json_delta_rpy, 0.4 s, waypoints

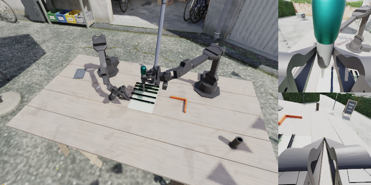R 460 -94 898, 27 89 -36, 95 -19 25, 2. L 410 2 1087, 12 -96 -26, -99 -13 0, 29. Camera 1066 196 1683, -64 -22 -73, -29 96 -3

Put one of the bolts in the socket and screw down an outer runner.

{"right": {"position": {"x": -45.1, "y": 69.2, "z": 12.3}, "rotation": {"roll": 7.3, "pitch": 9.2, "yaw": 1.9}, "grip": 0.00}, "left": {"position": {"x": -0.1, "y": 0.1, "z": -0.1}, "rotation": {"roll": 0.0, "pitch": 0.1, "yaw": 0.0}, "grip": 0.29}}
